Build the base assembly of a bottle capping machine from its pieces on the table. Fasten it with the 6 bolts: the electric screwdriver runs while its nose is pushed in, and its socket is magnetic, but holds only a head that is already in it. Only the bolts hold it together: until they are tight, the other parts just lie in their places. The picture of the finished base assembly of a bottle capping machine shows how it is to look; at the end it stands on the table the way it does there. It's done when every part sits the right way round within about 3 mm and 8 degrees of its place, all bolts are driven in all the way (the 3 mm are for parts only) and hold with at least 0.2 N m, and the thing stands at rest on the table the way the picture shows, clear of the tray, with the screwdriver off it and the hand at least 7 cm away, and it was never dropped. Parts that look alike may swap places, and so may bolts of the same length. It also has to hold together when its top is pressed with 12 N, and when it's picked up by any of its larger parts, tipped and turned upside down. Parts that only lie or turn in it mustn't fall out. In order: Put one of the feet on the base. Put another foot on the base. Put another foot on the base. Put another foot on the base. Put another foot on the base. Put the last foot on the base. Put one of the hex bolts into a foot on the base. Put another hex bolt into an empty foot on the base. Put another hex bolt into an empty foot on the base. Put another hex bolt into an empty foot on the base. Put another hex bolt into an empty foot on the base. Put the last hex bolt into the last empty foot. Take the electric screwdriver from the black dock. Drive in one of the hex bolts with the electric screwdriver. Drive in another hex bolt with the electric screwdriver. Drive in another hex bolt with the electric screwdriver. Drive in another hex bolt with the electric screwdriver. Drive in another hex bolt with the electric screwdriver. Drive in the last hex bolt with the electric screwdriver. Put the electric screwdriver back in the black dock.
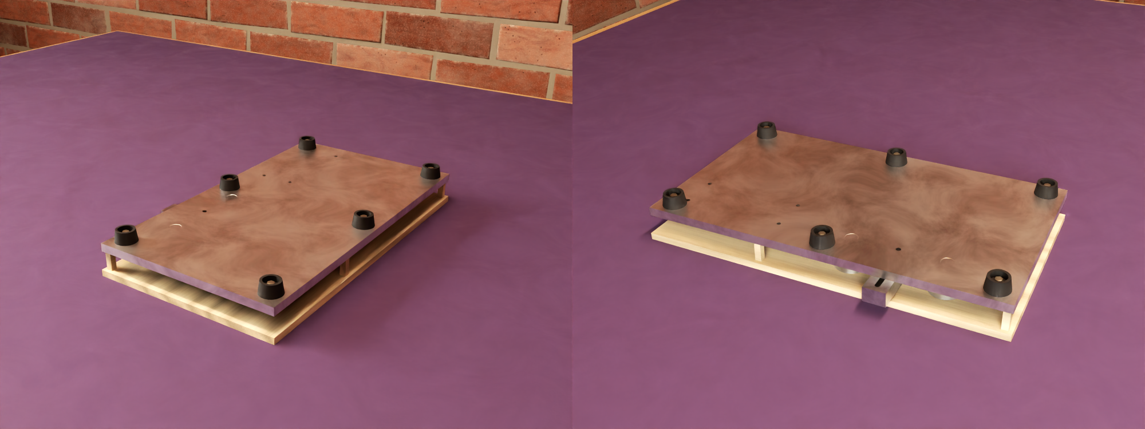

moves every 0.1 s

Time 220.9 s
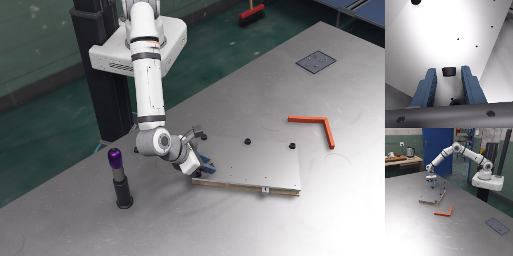C546 R514714425564574519533496406032e468615478

hold
hold
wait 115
R500499500
R500496500
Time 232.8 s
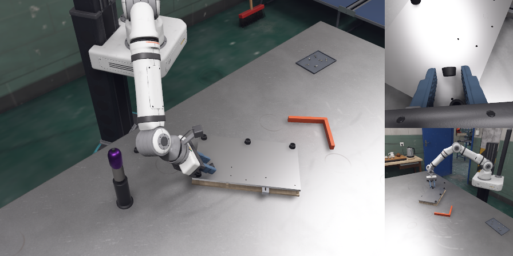C546 R514714425564574519532496406032e468615478

R500492500500500501500
R499488500499499504500
R499486501497499507500
R500488502495498511500
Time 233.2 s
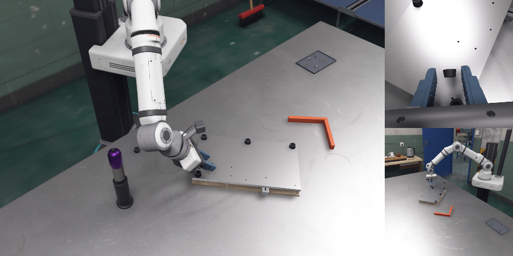C546 R514710425561578518533496406032e468611480

R500492502494498515500
R501497502493498517500
R500499502493498517500
R500500503492497517500
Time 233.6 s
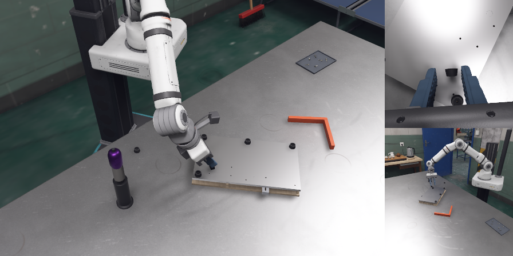C546 R515708426545588513536495407032e474604485

R500501502492497517500
R501502501492497517500
R500503501492498517500
R500504502492498517500
